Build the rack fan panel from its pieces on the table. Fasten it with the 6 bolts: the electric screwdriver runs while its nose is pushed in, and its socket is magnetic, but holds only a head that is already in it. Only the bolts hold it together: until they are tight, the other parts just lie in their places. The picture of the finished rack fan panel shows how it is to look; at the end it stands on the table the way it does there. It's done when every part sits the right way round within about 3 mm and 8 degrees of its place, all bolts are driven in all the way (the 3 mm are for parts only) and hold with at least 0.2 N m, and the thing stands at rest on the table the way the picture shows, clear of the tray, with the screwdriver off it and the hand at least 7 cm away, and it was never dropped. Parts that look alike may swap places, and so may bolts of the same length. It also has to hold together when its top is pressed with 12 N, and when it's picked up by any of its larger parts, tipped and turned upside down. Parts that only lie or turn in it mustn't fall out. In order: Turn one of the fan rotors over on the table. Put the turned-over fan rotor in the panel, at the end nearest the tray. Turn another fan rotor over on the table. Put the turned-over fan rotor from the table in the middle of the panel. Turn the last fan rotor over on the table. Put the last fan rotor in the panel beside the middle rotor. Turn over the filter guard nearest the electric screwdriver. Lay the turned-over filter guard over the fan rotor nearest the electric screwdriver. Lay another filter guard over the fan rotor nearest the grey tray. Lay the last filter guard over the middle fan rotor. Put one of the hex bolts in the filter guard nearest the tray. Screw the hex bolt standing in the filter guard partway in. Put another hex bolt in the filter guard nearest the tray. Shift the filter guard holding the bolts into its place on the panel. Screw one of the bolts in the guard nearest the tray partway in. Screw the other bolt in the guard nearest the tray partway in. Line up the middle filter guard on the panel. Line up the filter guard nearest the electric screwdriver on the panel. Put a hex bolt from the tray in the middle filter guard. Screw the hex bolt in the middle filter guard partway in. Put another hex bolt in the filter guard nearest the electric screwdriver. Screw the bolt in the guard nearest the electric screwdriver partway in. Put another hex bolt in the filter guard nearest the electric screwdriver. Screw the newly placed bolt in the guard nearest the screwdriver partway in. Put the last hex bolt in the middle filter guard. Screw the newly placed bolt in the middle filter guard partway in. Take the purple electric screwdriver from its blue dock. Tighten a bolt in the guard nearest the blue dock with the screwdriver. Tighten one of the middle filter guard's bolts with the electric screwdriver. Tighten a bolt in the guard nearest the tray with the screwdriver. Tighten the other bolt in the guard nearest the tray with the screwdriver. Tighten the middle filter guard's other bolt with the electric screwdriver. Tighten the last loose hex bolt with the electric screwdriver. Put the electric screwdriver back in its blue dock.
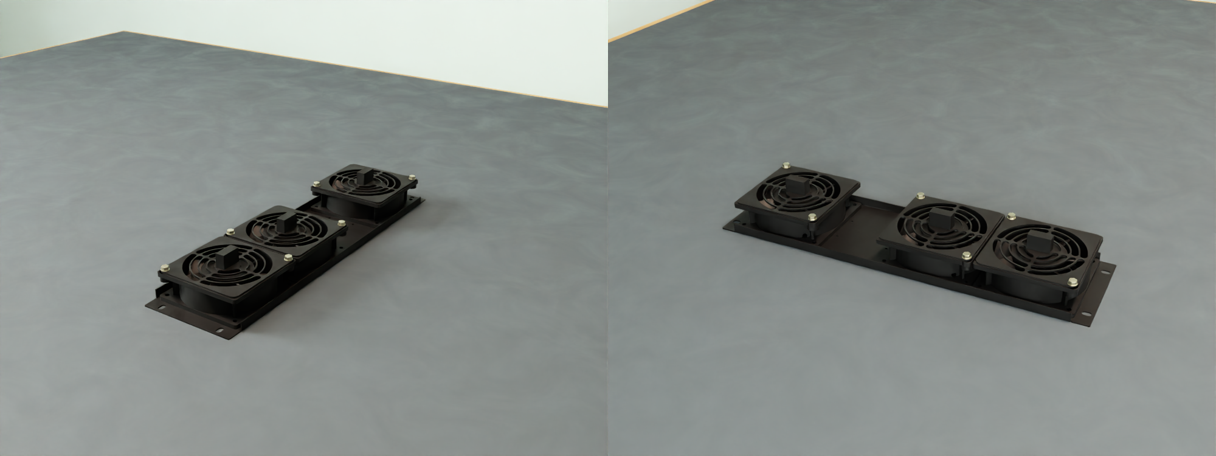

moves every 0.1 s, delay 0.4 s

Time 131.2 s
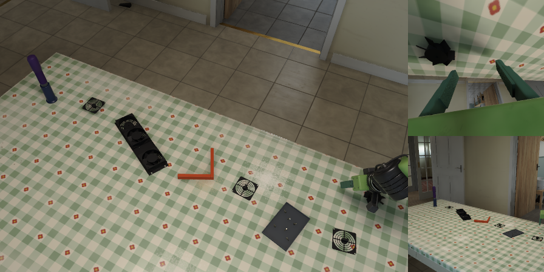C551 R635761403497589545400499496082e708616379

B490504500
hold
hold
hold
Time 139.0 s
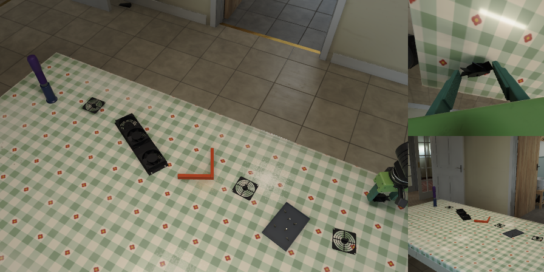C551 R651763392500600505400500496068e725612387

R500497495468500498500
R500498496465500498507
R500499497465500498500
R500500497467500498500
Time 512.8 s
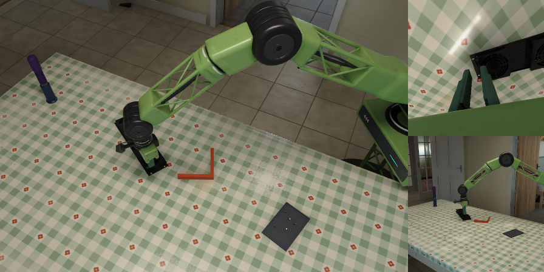C551 R453759425502600504446498584020e544631439

R521494505505468490500
R521494506505469490500
R521495505505469489500
R522495505505469488500
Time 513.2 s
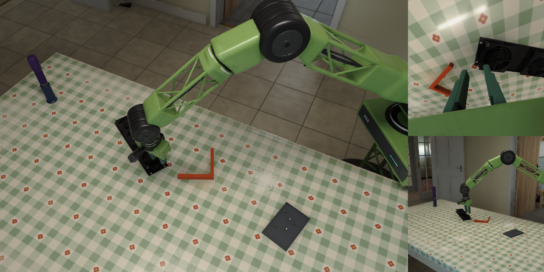C551 R462756427508599515413500549031e548627436

R522498505505470487500
R522499505504470486500
R521498505504471485500
R521497504504471485500
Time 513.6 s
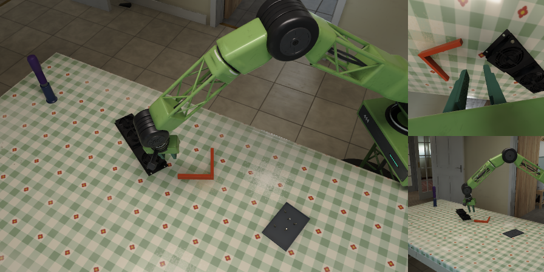C551 R472754429514595526401513504031e551623433

R521499504504471484500
R520500505504472483500
R520500505504473482500
R521500504504473481500
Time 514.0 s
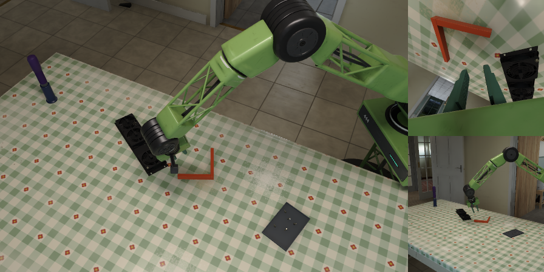C551 R481753432519590539413534463031e553621429

R521501504504473480500
R520502504503474480500
R520503504503475479500
R520503504504475478500
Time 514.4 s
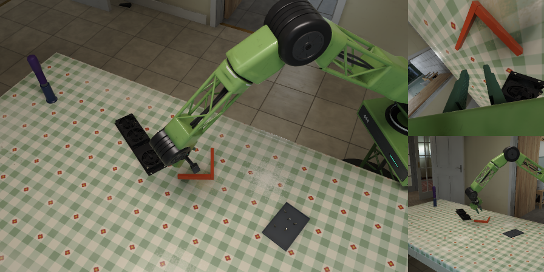C551 R490752434522583551447554435031e555620425

R520504504504476477500
R521504505504477477500
R520505505504477477500
R519506504504477476500
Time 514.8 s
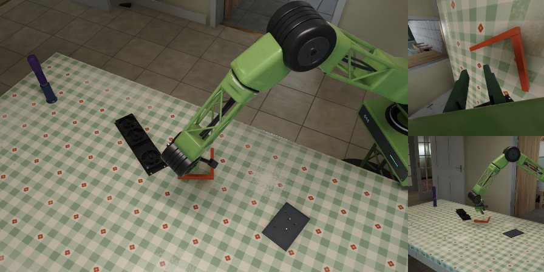C551 R499753436523574563494566425031e556620420

R519507505504479475500
R519507505505480474500
R519507503505480474500
R519506502505480474500
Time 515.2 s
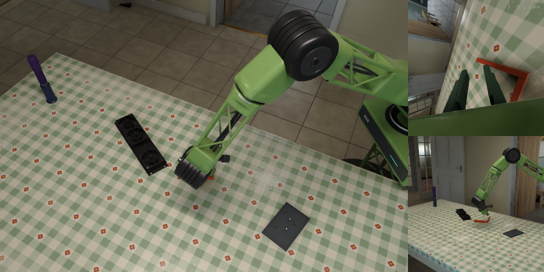C551 R507755438522562575543563435031e557622414

R518507503505481474500
R517508503506483475500
R515508502505486477500
R512506502504490482500
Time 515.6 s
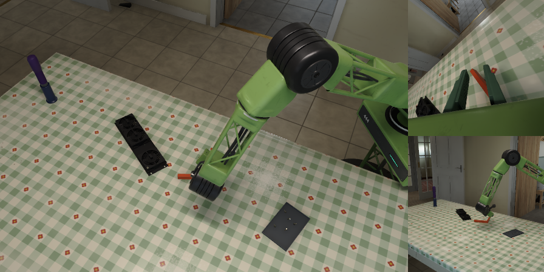C551 R514757439520551584577545454031e556626408

R509504502503494488500
R505502500502496494500
hold
R501500500500500499500
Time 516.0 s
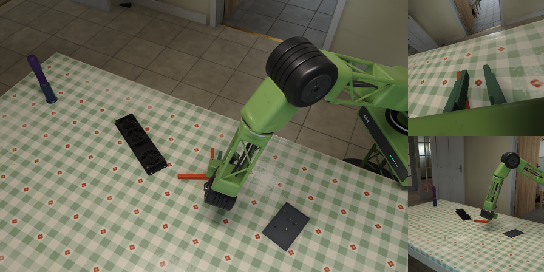C551 R522761440513538592598511481031e556631402

hold
R500500500500500500500
hold
B499501503
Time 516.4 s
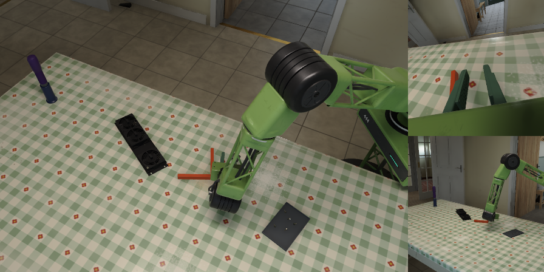C551 R523762440512535593599504486031e555633400

B495504515
B489508532
B483513549
B480517560
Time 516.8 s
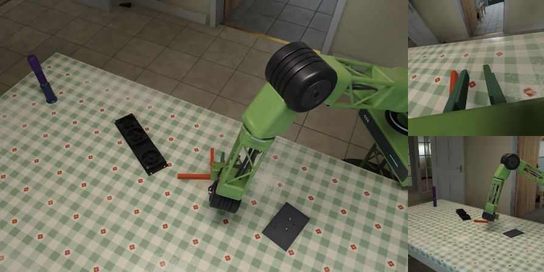C551 R523762440512535593599503486031e555633400

B479520565
B481520564
B484518558
B488515547
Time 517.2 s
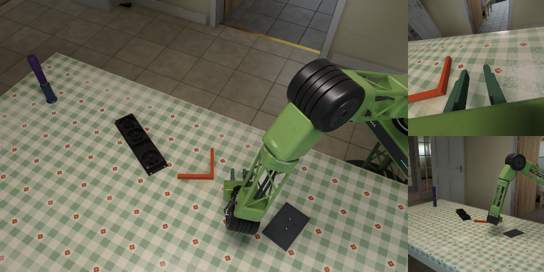C551 R533762418502535594600503497031e566633385

B492511531
hold
hold
hold
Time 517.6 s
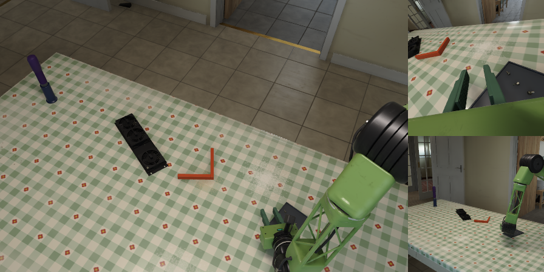C551 R552762383486535593599503513031e594633353

hold
hold
hold
hold
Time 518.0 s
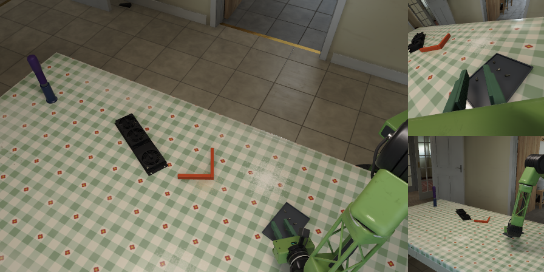C551 R559762373481535592598503519031e603633345

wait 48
R500501501500500500483
R498505503500501500500
R496509505500502500500
R495511505
R496510504500501500500
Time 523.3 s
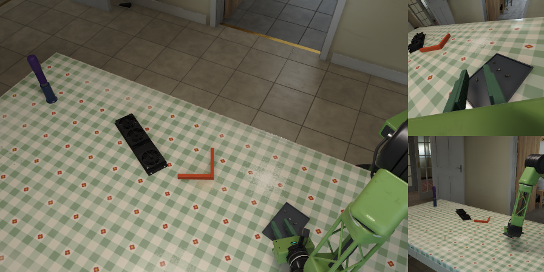C551 R560762373481535592598503519031e603633345

R497509502500501500500
R499507500
R500505499
R500503500
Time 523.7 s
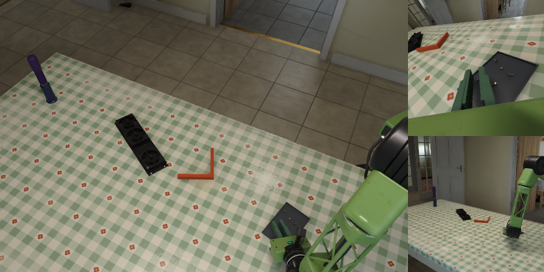C551 R558764374483535592599503517014e600636345

R499502500
R500502500
R500501500500500500497
hold
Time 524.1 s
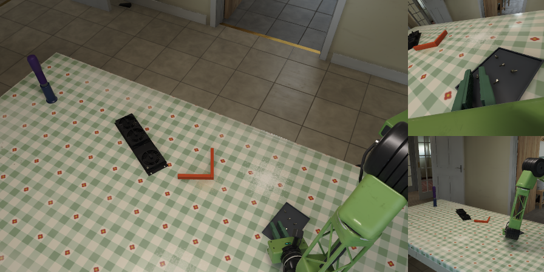C551 R558768375484535592599503516014e599639345

hold
hold
hold
hold
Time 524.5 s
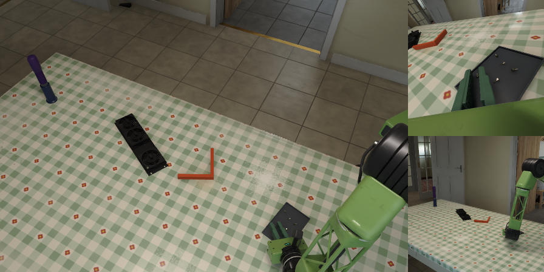C551 R558769375484535592599503516013e599640345

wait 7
R500500500500500500489
hold
hold
hold
hold
hold
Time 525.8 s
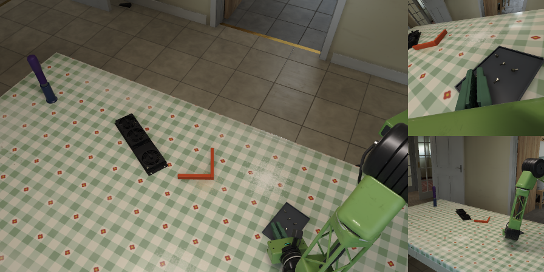C551 R558769375484535592599503516007e599640345

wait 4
R502498498
R504492493
R505488491
R504489493
R503493496
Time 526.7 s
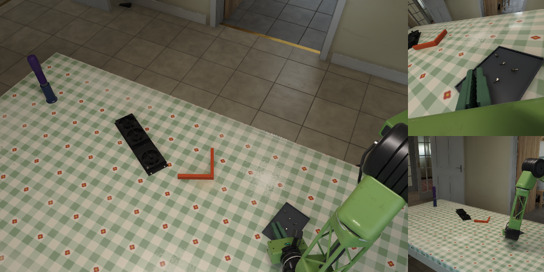C551 R558769375484535592599503516006e599640345

hold
hold
hold
hold
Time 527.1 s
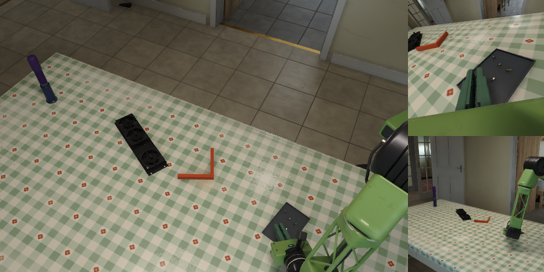C551 R559765372484535592599503516006e601636344

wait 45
R494498500498501497500
R485494500495502491500
R473491502491503484500
R461489505487502478500
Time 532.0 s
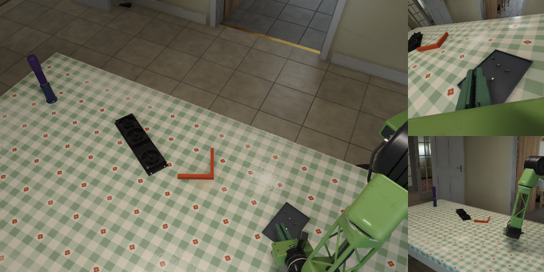C551 R560764372484535592599503516006e602636344

R453488506484500475500
R451488504481497475500
R451490501480494477500
R451491501479491479500
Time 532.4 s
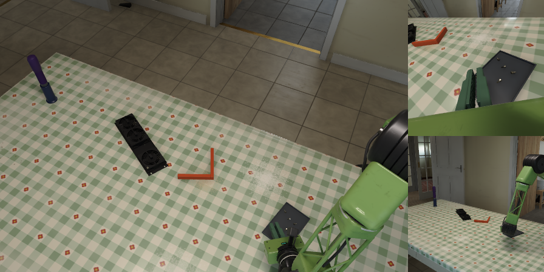C551 R553762372491543590599491514006e599633350

R451494502478488480500
R451495503478486483500
R452497504478484485500
R452499504478482487500
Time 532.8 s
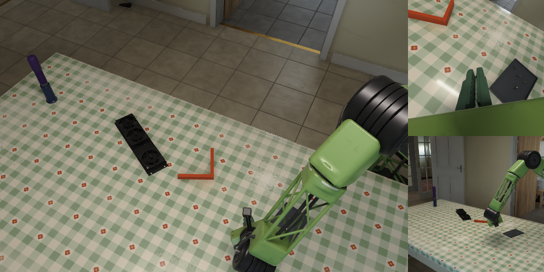C551 R535758374507563578591464521006e589627367

R452501505478481489500
R451503503478479491500
R451505502477477493500
R452508501478476496500
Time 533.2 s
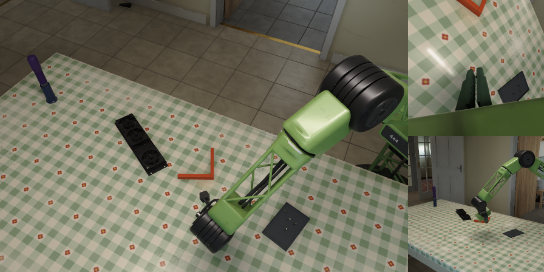C551 R511755375516583554570452553006e581628382

R453508501479475499500
R457508501481476501500
R462509501484479502500
R472507500489485503500
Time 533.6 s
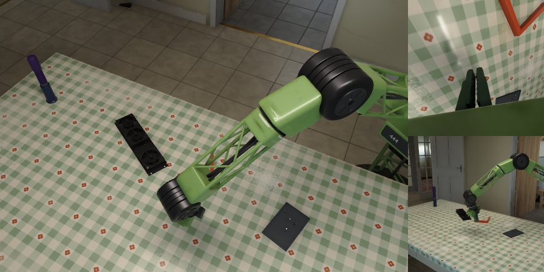C551 R493756377516593532546464581006e571633395

R482506500493490502500
R492502499496495501500
hold
hold
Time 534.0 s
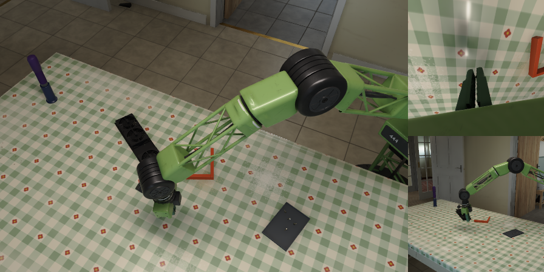C551 R472759377510599506510493599006e564641404

hold
hold
hold
B501499493
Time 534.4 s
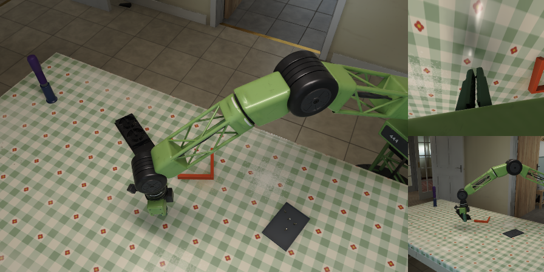C551 R467760377508600500501500600006e562644406

B502498478
B503496460
B504494446
B505493439
B505493441
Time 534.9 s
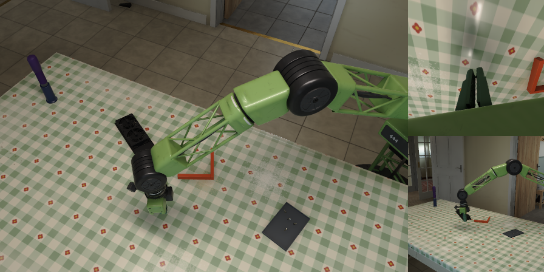C551 R467760379507600501501499600006e561644407

R500500500 B504495450
B503497465
B502499484
hold
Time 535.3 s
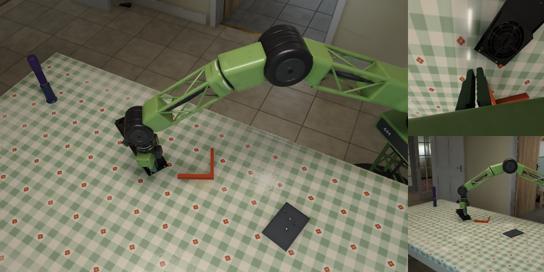C551 R454760425508600499518500598006e553644433

hold
hold
hold
hold
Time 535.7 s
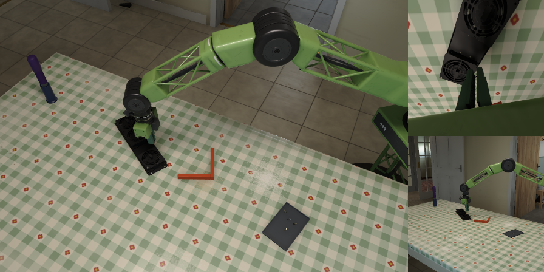C551 R451760450508600498527500596006e549644453

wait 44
R500501500
R499505501
R498510502
R497512502
R498511502
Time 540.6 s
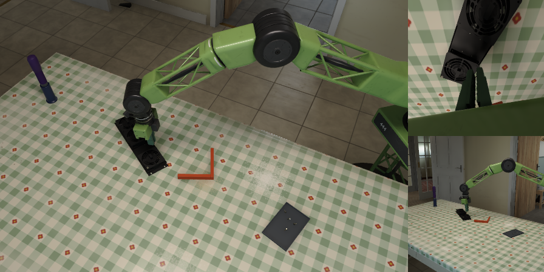C551 R451760449507600498526500596006e550644453

R498508501
R498506500
R499504500
R500503500
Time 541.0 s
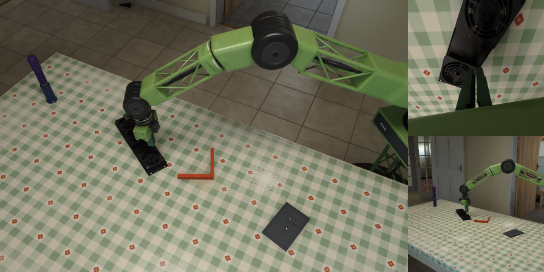C551 R450764449508600498526500596006e548647453

R500502500
R500502500
hold
hold
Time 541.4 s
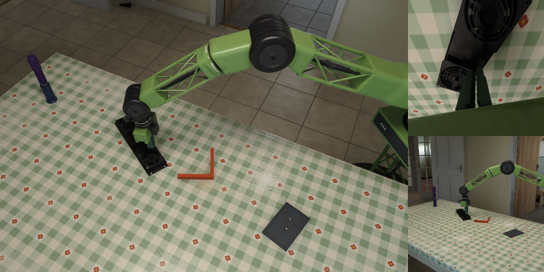C551 R450767450508600498526500596006e547649453

R501501500
hold
R501501499
R502501499
hold
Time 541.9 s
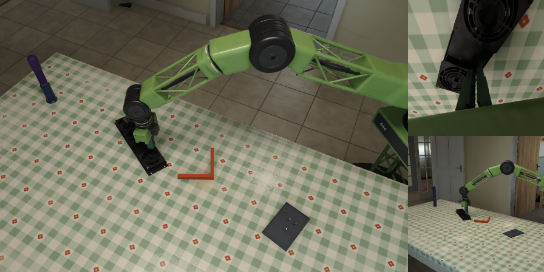C551 R450767450507600498526500596006e547650453

R502501500
R502500499
hold
R501500500
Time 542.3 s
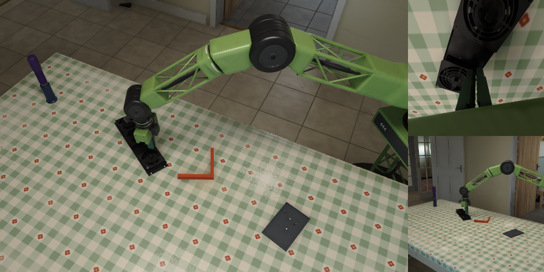C551 R450767449507600498526500596006e548649453

R501500500
hold
R499500500
hold
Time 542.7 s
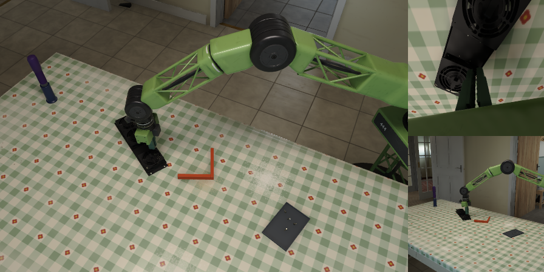C551 R451768449507600498526500596006e548648453

hold
hold
hold
hold
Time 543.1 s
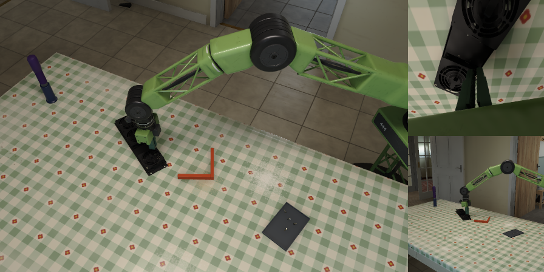C551 R451768449507600498526500596006e548648453

hold
hold
R500501501
R500502501
R500502500
R499502500
R499503500
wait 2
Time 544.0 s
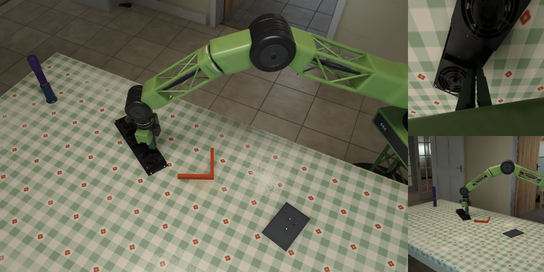C551 R451768449508600498526500596006e548649453

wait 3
R500503500
R500502499
hold
R501502500
hold
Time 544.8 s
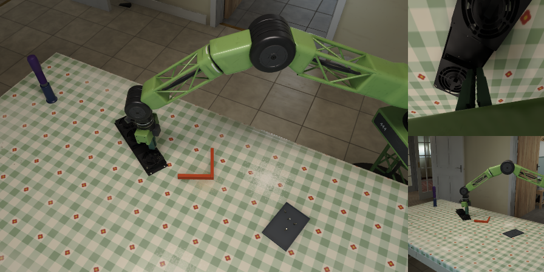C551 R451768449508600498526500596006e548649453

R501503501
R501503501
hold
R500503500
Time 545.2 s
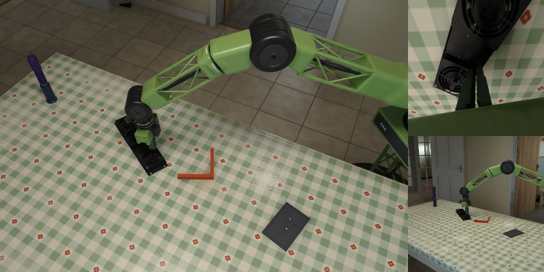C551 R451768449507600498526500596006e548649453

hold
hold
R499503500
hold
hold
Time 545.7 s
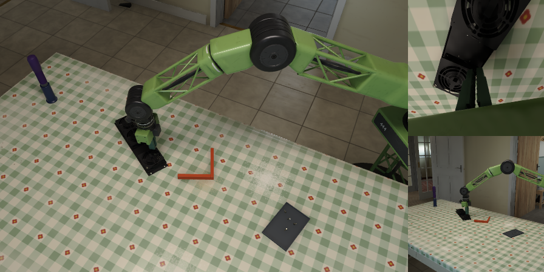C551 R451768449507600498526500596006e548649453

R500502500
hold
hold
hold
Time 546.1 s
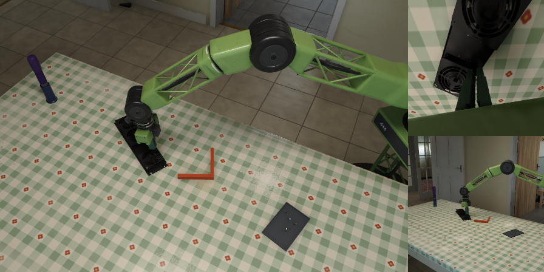C551 R451768449508600498526500596006e548649453

hold
hold
hold
hold
